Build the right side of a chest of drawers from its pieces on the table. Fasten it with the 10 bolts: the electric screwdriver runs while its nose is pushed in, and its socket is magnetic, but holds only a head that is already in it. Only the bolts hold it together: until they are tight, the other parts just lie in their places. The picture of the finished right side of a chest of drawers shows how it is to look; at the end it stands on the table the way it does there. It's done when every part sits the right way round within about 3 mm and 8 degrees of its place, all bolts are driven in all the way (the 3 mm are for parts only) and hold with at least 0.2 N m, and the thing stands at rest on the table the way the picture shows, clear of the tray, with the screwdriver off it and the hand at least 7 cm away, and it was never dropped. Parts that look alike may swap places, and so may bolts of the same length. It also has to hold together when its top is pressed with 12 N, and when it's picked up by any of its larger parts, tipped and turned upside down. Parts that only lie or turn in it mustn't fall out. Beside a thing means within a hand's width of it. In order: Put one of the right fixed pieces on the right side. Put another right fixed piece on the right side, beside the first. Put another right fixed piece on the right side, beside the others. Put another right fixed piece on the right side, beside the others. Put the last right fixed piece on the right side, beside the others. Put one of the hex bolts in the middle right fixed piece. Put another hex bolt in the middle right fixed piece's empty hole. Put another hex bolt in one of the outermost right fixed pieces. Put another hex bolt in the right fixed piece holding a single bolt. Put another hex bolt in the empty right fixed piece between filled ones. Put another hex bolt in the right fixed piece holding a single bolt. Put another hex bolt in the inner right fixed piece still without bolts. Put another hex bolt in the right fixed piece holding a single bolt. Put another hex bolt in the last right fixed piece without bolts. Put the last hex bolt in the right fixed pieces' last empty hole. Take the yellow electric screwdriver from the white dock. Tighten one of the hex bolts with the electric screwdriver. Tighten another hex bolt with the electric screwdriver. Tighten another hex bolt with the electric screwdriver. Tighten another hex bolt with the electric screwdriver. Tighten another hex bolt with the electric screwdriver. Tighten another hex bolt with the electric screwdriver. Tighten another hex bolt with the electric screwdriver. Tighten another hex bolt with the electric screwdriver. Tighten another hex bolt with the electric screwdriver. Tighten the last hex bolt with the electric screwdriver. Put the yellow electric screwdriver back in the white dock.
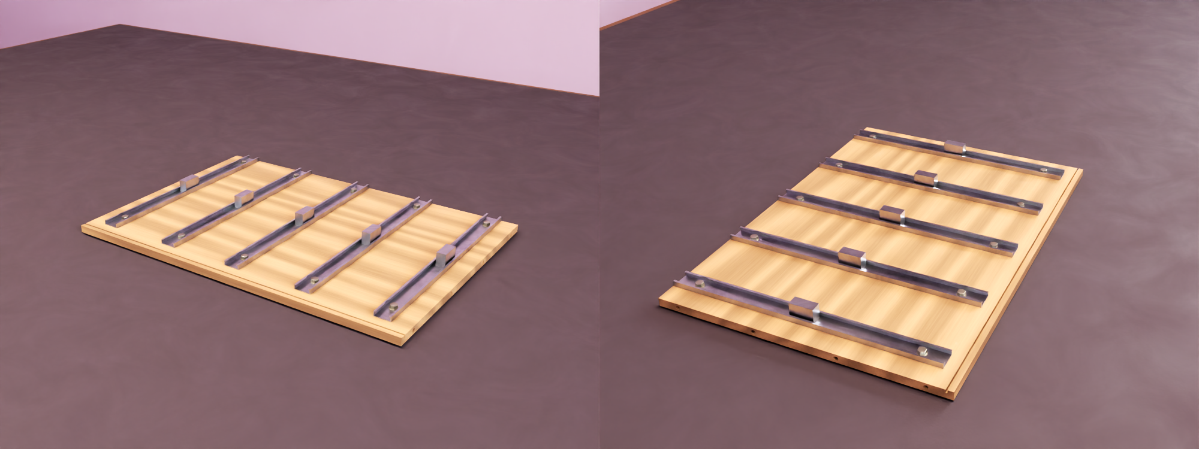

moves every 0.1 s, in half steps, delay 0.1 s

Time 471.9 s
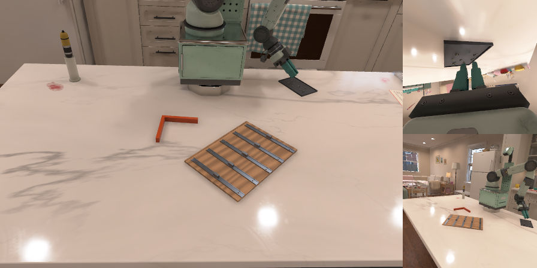C539 R610655550566564462552497585013e589537563

hold
hold
R500500500500500500500
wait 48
R500502500
R500504498
R500508498
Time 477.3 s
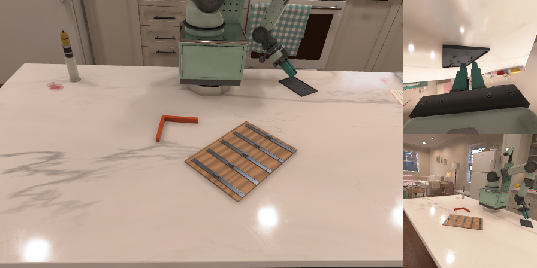C539 R610655552567564462550500587013e589539563

R502510498
R503514496
R503514495
R503512496
R502512498
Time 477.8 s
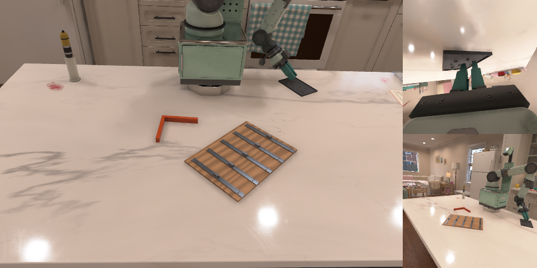C539 R610658551567564462550500587013e590542563

R500510500
R500506500
R500502500
hold
hold
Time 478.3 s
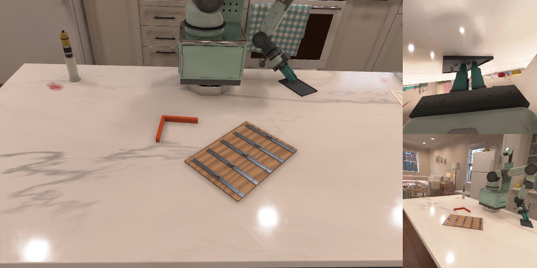C539 R611660551567564462550500587013e591544563

hold
hold
R500500500500500500495
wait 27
R500496498504500503500
R501492496511502508500
R504490491520506514500
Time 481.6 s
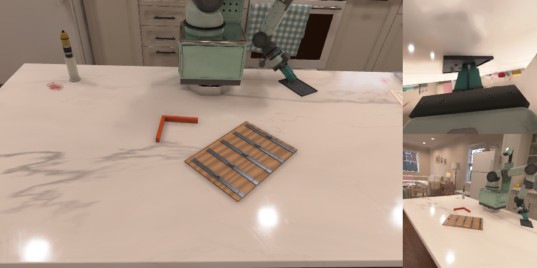C539 R611660551566565462550499587007e591543563

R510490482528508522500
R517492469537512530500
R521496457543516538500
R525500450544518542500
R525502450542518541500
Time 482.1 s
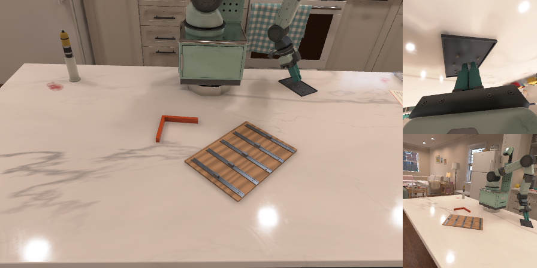C539 R614658544546586478560488579007e588528539

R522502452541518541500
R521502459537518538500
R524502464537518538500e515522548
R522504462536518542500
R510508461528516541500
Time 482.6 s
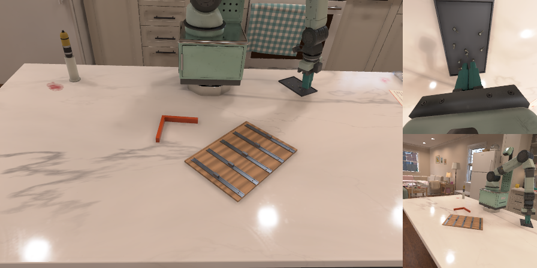C539 R620659532510599509577487562006e587525535

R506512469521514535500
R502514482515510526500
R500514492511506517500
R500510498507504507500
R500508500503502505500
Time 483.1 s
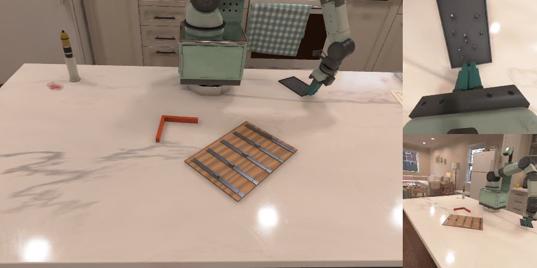C539 R622662525484595528586499551006e593539532

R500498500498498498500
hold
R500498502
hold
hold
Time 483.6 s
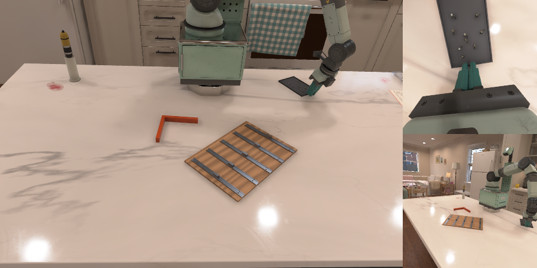C539 R622662524484595528586499551006e593539532

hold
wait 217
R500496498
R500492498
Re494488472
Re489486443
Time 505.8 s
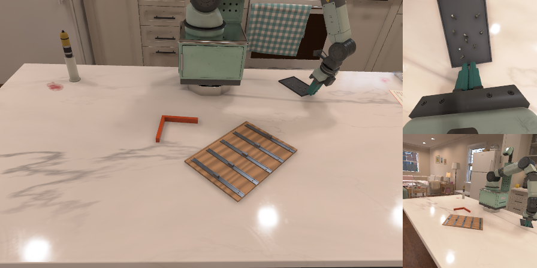C539 R622661524484595528586499551006e593538532

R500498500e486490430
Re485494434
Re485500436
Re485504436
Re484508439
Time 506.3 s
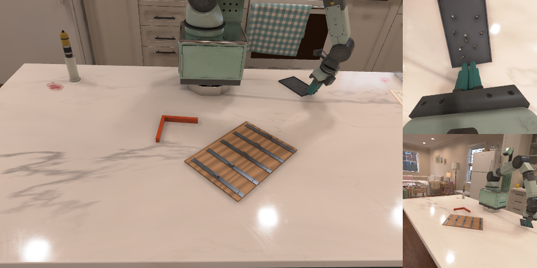C539 R622661524484595528586499551006e589536515

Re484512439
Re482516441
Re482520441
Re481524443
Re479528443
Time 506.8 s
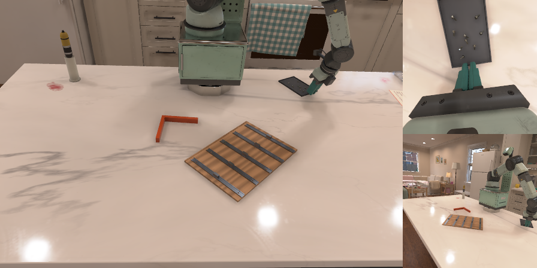C539 R622661525485595528586499551006e584539499

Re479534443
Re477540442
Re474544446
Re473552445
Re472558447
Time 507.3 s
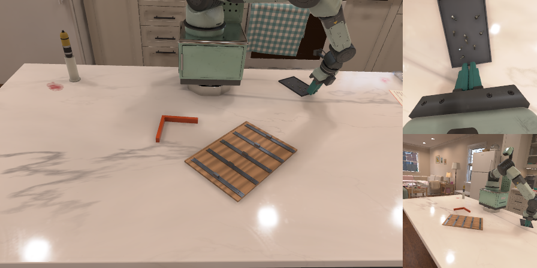C539 R622661525484595528586499551006e578548484

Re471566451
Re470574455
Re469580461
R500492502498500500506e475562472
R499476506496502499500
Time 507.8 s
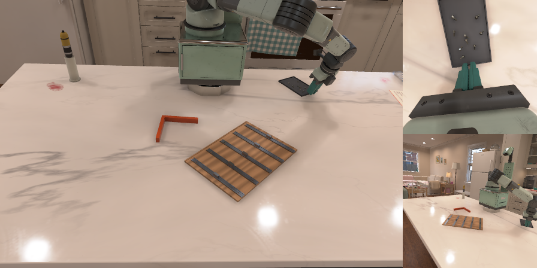C539 R622661524484595528586499551006e569567471

R500460512489504496500
R500448518477506491500e511432515
R498450522466506485500
R495460525453506478500
R495478524442506474500e552410586
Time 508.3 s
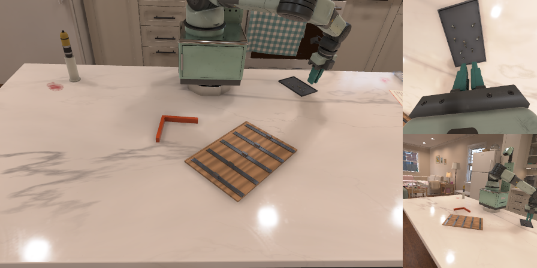C539 R622649529494599509588501547012e570557473

R496494520437506471500
R499508516437506469500
R499516514439506467500e566502624
R499520514441504467500
R497524514448502473500
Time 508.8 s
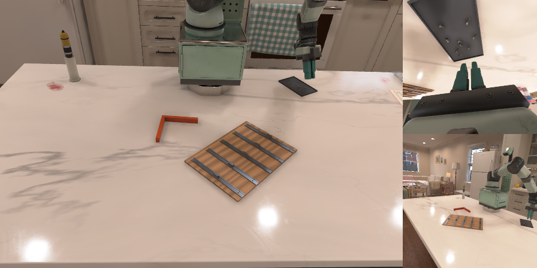C539 R621650534520586453591502542012e587543502

R498524512458502477500
R496520507469502483500
R497512504481500492500
R498506502493500496500
hold
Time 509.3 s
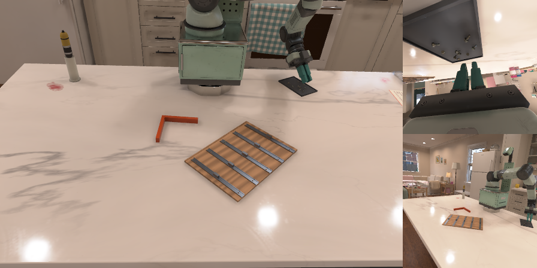C539 R620655536531564430591500541012e596554525

hold
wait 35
R500502500
R500506498
R502510498
R503512496
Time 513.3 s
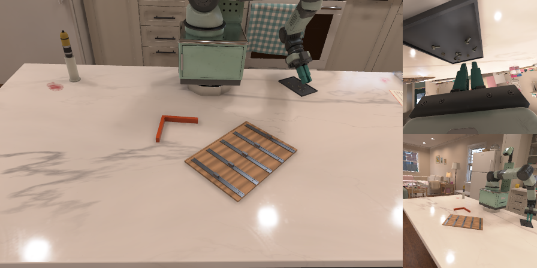C539 R620656536531564430591499540012e596555525

R503514496
R503514496
R500512498
R500510500
R500510500
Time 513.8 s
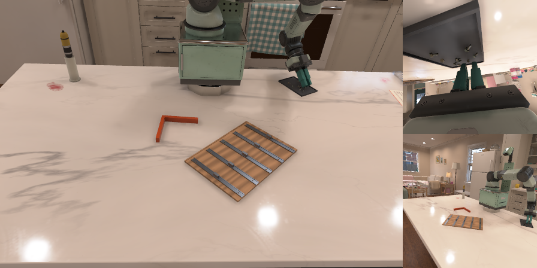C539 R621659535531564430591499540012e596557525

hold
R500502500
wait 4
R500500500500500500496
hold
hold
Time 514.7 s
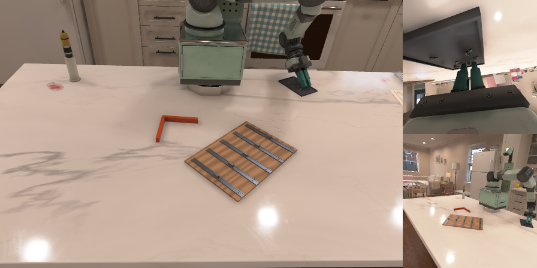C539 R621660535531564430591499540007e597558525

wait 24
R500496500504500503500
R498492498509500506500
R501490494520500510500
R504490493531498517500
R509494488544496523500e467464395
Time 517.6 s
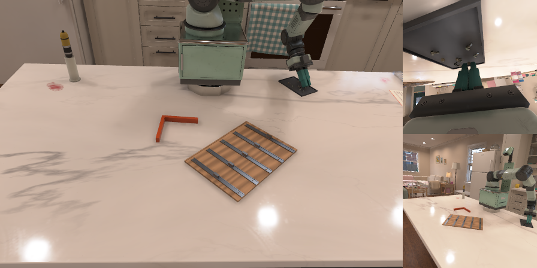C539 R621659534528571436591500541007e595555520

R513498486556496528500
R513500486563496531500
R515500485567494532500e436512373
R515504485567494530500
R513508484568494528500e439574398
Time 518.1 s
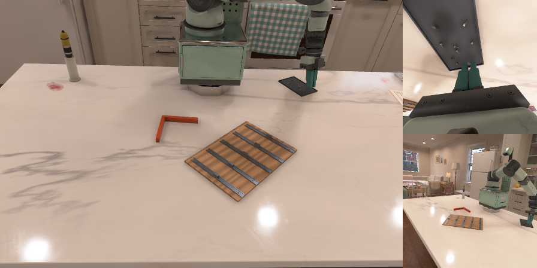C539 R624658531508598481589502545007e582550490

R511508486562496525500
R506510489551496521500
R503512495536496514500
R503514496525498509500
R500512498513498505500
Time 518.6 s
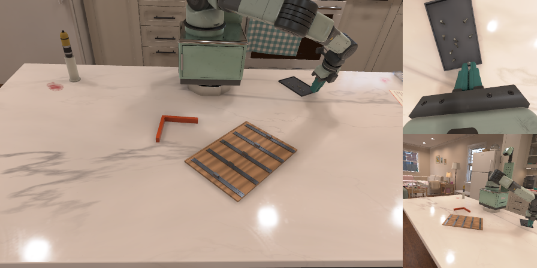C539 R626660528488595530587496548007e570569472

R498510498505500503500
R500506498
R500502500500500500506
hold
hold
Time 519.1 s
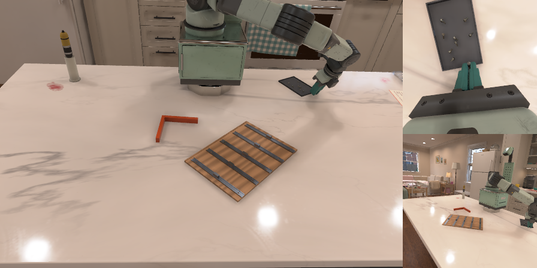C539 R627662527485592536587495548008e570574472

hold
hold
hold
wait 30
R500500500496494499500
R500498502491488496500e509492508
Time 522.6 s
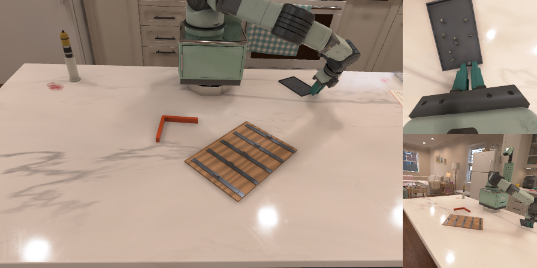C539 R627662527485592536587495548013e570574472

R499496504487482493500
R499496504484478490500
R499498504482476490500
R497498504482476488500
R497498504484476487500
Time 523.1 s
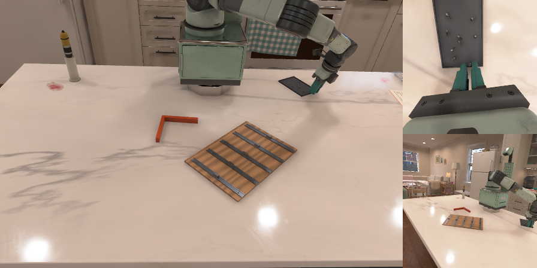C539 R626662528487597522577497563013e573568475

R497498504484476487500
R497496505484476487500e509478514
R497496504486478487500
R498498502488482489500
R498500502490484490500
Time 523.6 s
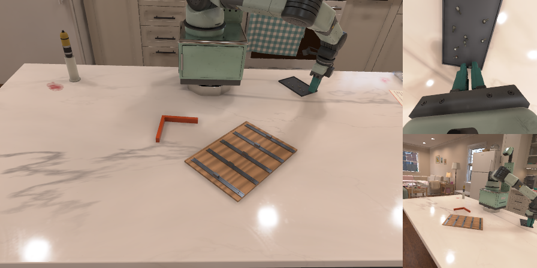C539 R625661529496600505561498579013e576561478

R498500502495490495500
hold
R500500500500500500500
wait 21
R500500500500500500487
hold
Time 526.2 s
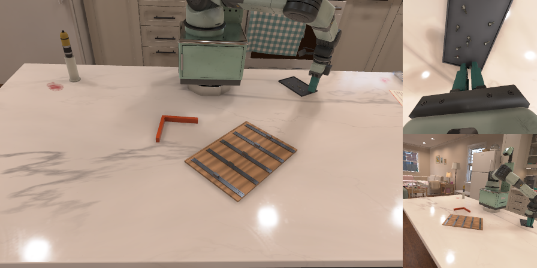C539 R625661529500600500555500584013e577559480

hold
hold
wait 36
R500498500
R500494500
R502488500
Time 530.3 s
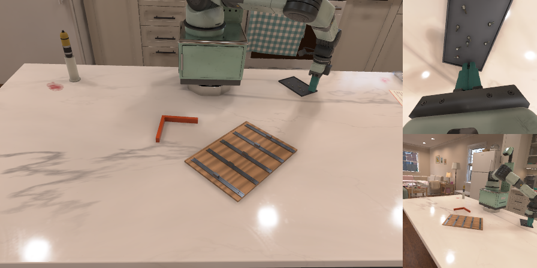C539 R625661529500600500555500584004e577559480

R502486500
R500486500
R498486500
R500490500
hold
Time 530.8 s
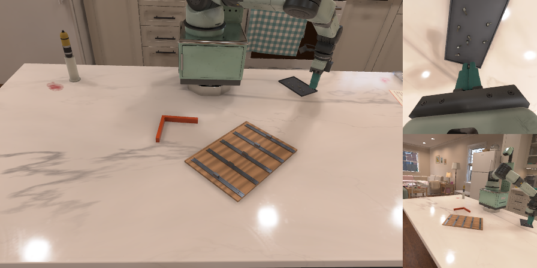C539 R625657529500600500555500584004e576556479

hold
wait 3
Re506480511
Re515448536
R498500500e522430553
Re520430561
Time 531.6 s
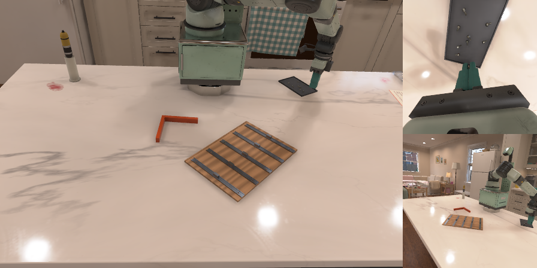C539 R625657530500600500555500584004e578551483

Re519436565
Re518444569
Re515454566
Re513462564
Re512470562
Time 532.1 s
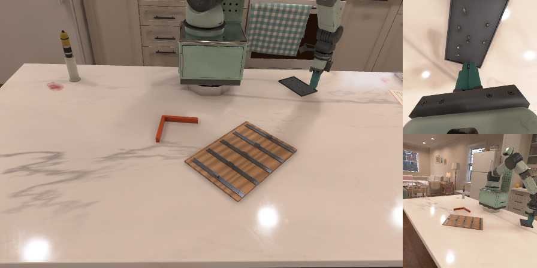C539 R625657530500600500555499584004e583534501

Re510474561
Re509480557
Re508484553
R500500500
hold
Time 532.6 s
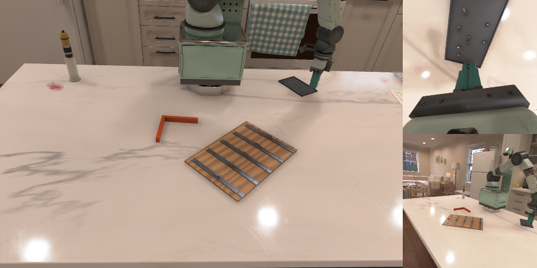C539 R625657530500600500555500584004e586528516

hold
R500500500
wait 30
R497496495500496500500
R493492486500490500500
R484488470500480500500
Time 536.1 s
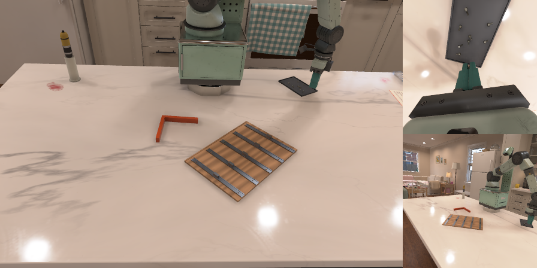C539 R625656529500600500553500585004e585527517

R473484452500466500500
R462480437500454500500
R453478423500446500500
R448482414500440500500
R446486405500438500500
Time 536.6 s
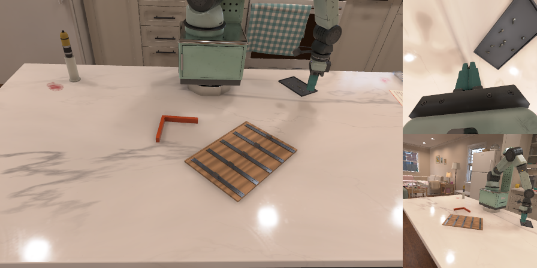C539 R615651513501600500516500599004e578522504

R447490409500438502500
R449490410500438502500
R447488409500438500500
R447490411500438500500
R445494409500436500500
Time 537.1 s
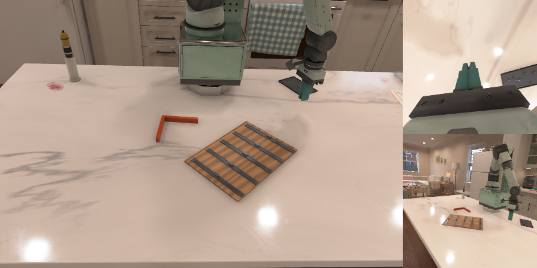C539 R600648488500600500459500591004e561520483

R444498413500436500500
R443500411500436500500
R447502411500436500500
R450502408498436500500
R450502406498438500500
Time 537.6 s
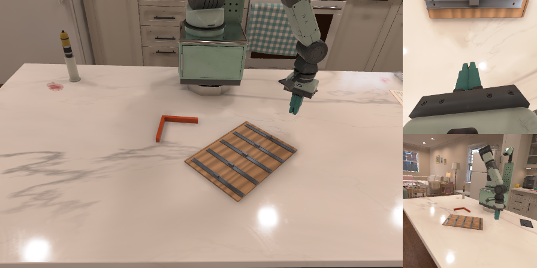C539 R585648464500600500414500552004e539523465

R450504404500438500500
R451506402500436500500
R450506404500434500500
R451506410500436500500
R447508409498436500500
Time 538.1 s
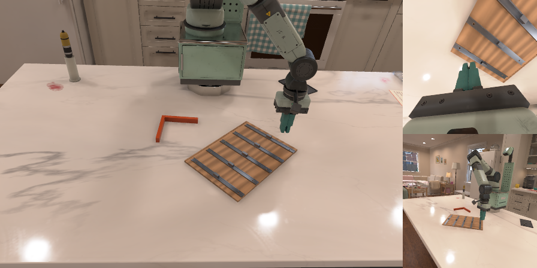C539 R571649438500600500400500495004e518532455

R446514413498438500500
R446518415500438500500
R449518420500442500500
R458516434498452500500
R472518449498466500500
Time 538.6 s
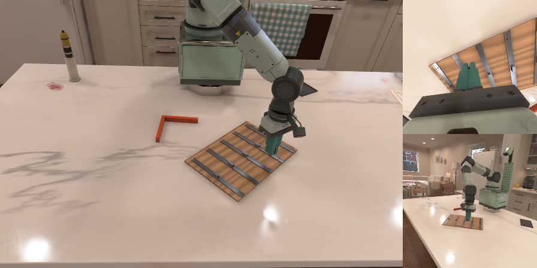C539 R557653416500600500418500443004e502544449

R486518470500480500500
R493514486500490500500e493522496
R496508497
hold
hold
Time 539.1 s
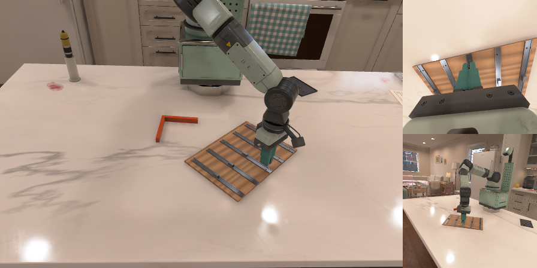C539 R554656410501600500426500432004e499551448

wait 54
R500502498
R502502498
R502502498
R503504496
R503506496
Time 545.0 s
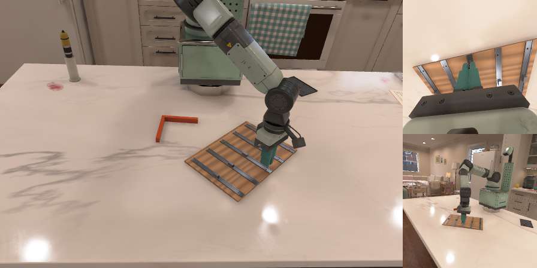C539 R554657410501600500426500433004e499551448

R503508496
R503508496
R503506496
R503504496
R502506498
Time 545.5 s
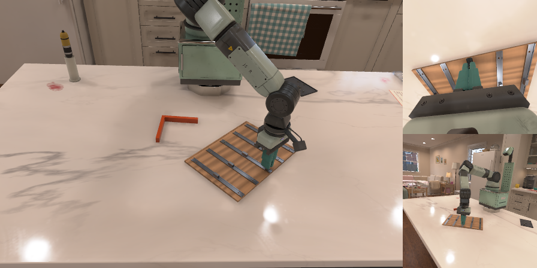C539 R555658409501600500426500433004e500553447

R500506498
R500504498
R500504500
hold
R500500500
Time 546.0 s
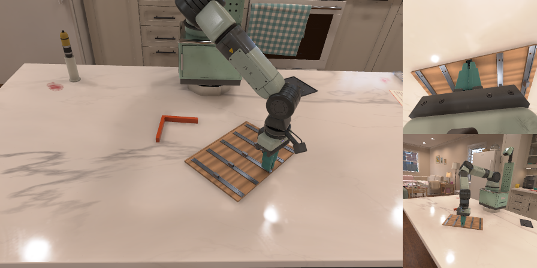C539 R556660408501600500426500433004e501554447

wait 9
R498500502
R498498502
hold
R500498500
hold
R500500498
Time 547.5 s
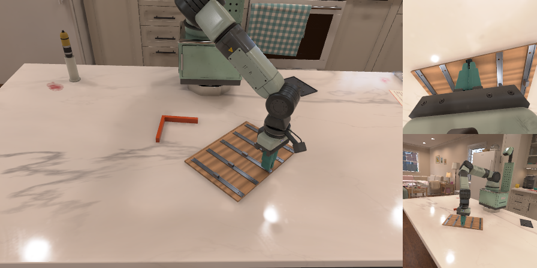C539 R555659409501600500426500433004e501554447

R500502498
R502504500
R502504500
R500504500
R500504500
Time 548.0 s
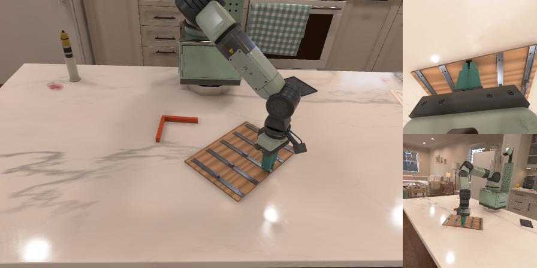C539 R555660408501600500426500433004e501554447

R500504500
hold
R498502500
R498504500
R500500500
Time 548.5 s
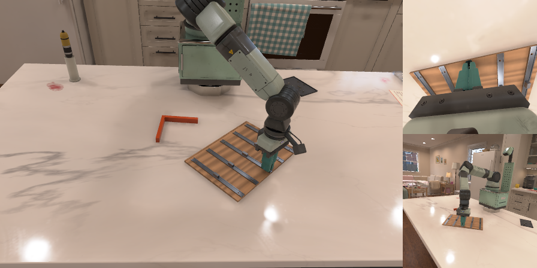C539 R555661408501600500426500433004e501555447

R500500500
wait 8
R498500500
hold
hold
hold
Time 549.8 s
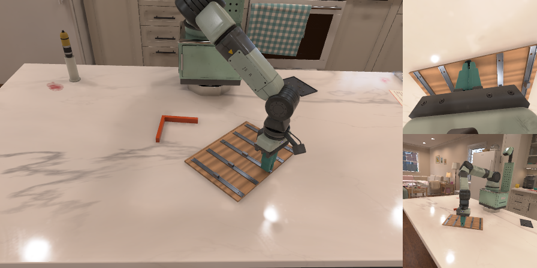C539 R555661408501600500426500433004e501555447

hold
hold
hold
hold
hold
hold
hold
R498500498
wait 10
R502502500
hold
hold
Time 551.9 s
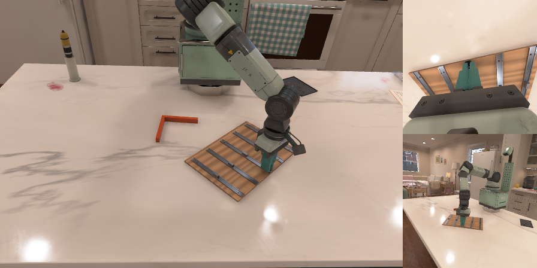C539 R555661408501600500426500433004e501555447

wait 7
R500500500500504500500
R500502502500510500500
R500502502500532500500
R500502502500562500500
R500502502500586500500
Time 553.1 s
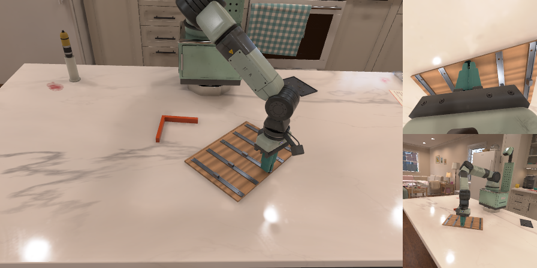C539 R555661408500600500419500441004e502554447

R500502500502598500500
R500502500502606500500
R500502500500610500500e520486502
R500502500500610500500
R500502502500610500500
